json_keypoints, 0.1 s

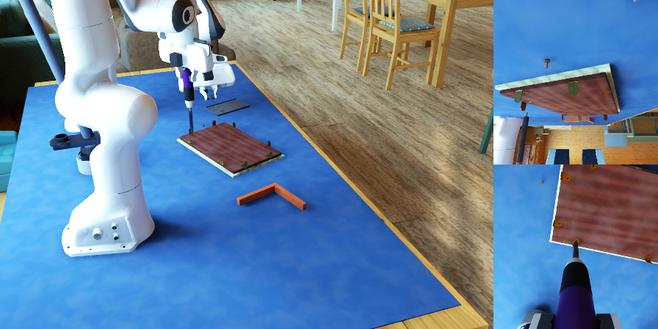R 317 46 242, 0 1 -100, 54 -84 -1, 31. L 419 201 105, 0 -71 -70, 100 0 0, 10. Camera 60 -1442 758, 25 84 -49, 96 -29 -2
{"right": {"points": [316.4, 44.0, 361.7, 303.0, 67.2, 242.0, 330.9, 24.0, 241.5]}, "left": {"points": [419.1, 286.6, 189.4, 433.8, 200.9, 105.4, 404.0, 201.1, 105.3]}}

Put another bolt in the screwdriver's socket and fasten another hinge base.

{"right": {"points": [315.5, 44.4, 348.7, 310.1, 53.6, 228.8, 321.2, 36.5, 228.7]}, "left": {"points": [419.1, 286.7, 189.4, 433.9, 201.0, 105.5, 404.0, 201.1, 105.4]}}
